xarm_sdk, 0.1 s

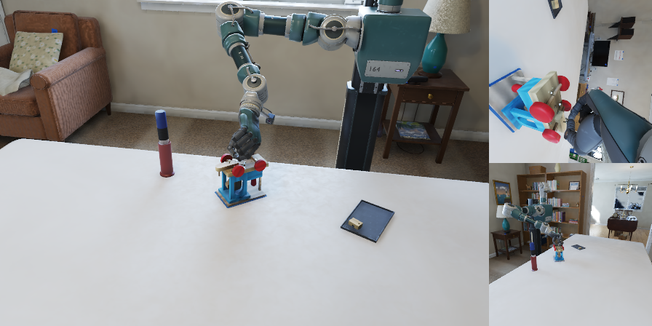R 494 -426 130, 49 -59 -64, 77 64 0, 0, tips 17 41 106, 19 52 107, 7 45 63, -10 43 55, -22 42 51. Base. Camera 1399 -257 662, -85 -12 -51, -15 99 1
arm.set_servo_cartesian([493.6, -426.4, 130.1, 179.9, 49.8, 129.4])
arm.set_gripper_position(0)
arm.move_thumb(17.2, 40.9, 106.0)
arm.move_index(19.1, 52.3, 107.5)
arm.move_middle(6.8, 45.1, 63.1)
arm.move_ring(-10.0, 42.8, 55.4)
arm.move_little(-21.5, 41.7, 50.8)
base.move(0.0, 0.0, 0.0)

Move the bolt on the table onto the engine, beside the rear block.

arm.move_thumb(17.4, 44.0, 104.0)
arm.move_index(20.1, 49.3, 106.5)
arm.move_middle(6.8, 44.1, 64.1)
arm.move_ring(-10.0, 42.8, 57.4)
arm.move_little(-21.5, 41.7, 51.8)
